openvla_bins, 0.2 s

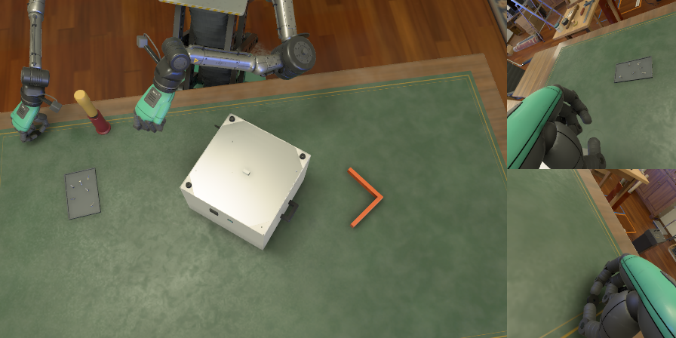R -686 -112 1430, 0 36 93, -68 69 -27, 4, tips 18 33 106, 18 61 107, 7 44 68, -10 42 61, -21 40 55. L -254 -124 1155, 0 35 94, 68 -69 26, 10, tips 17 -29 106, 18 -65 108, 7 -43 74, -10 -40 66, -21 -39 59. Base. Camera 1296, 0 -36 -93

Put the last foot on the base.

128 126 123 128 128 128 4 128 128 128 128 128 128 128 128 128 128 128 128 128 128 128 128 128 128 128 128 128 27 128 128 128 128 128 128 128 128 128 128 128 128 128 128 128 128 128 128
